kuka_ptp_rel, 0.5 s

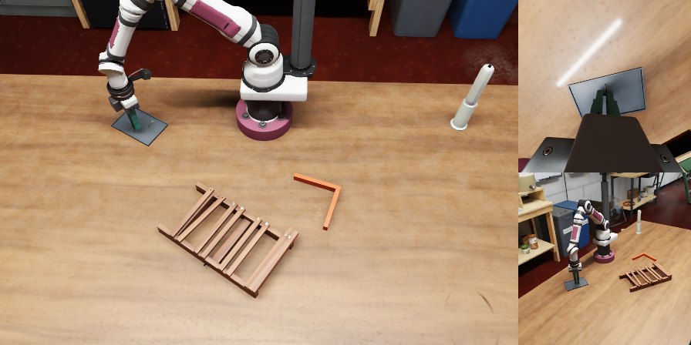R joints 82 41 109 -9 35 -42, 56 -382 26, 0 0 -100, -75 -66 0, 6. Camera 903 62 1084, -55 -5 -84, -6 100 -3

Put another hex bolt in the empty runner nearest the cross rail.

PTP_REL {A1 -9.47, A2 -2.83, A3 -1.65, A4 -1.21, A5 5.33, A6 -12.60}
GRIP(3.3)
